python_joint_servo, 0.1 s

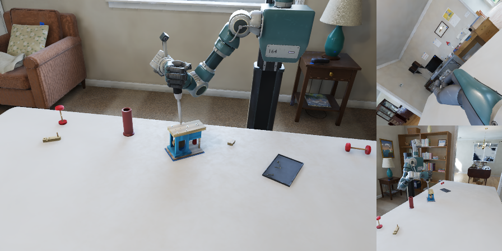R joints 0 31 37 113 100 -59 41, 485 -312 312, 35 94 4, 93 -35 6, 0, tips 35 65 102, 21 41 65, 5 40 66, -9 33 65, -22 30 63. Torso joints 648. Base. Camera 1397 -197 662, -85 -12 -51, -15 99 1
arm.servo_j([0.000, 0.541, 0.643, 1.964, 1.740, -1.032, 0.716])
arm.gripper.move(0.000)
arm.move_thumb(0.035, 0.065, 0.102)
arm.move_index(0.021, 0.041, 0.065)
arm.move_middle(0.005, 0.040, 0.066)
arm.move_ring(-0.009, 0.033, 0.065)
arm.move_little(-0.022, 0.030, 0.063)
torso.move(0.648)
base.move(0.000, 0.000, 0.000)

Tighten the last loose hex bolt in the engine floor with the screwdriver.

arm.servo_j([0.000, 0.539, 0.644, 1.965, 1.742, -1.030, 0.716])
arm.move_thumb(0.034, 0.067, 0.101)
arm.move_index(0.021, 0.046, 0.055)
arm.move_middle(0.005, 0.045, 0.054)
arm.move_ring(-0.010, 0.040, 0.049)
arm.move_little(-0.024, 0.040, 0.047)
